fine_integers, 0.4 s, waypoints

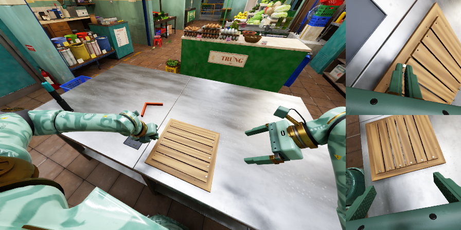R 460 -136 192, 1 59 -81, 100 -3 -1, 110. L 426 241 67, 42 -22 -88, 39 -83 39, 6. Base. Head 23 46. Camera 162 32 562, 64 27 -72, 39 -92 0
46044,-13628,19236,-18925,-18340,-6071,10967,42643,24087,6707,26808,6850,5144,618,0,0,0,4036,7963

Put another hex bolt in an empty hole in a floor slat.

46060,-13649,19220,-18919,-18332,-6076,10967,43482,21485,6113,29206,3292,7969,16,3,-11,0,4061,7951
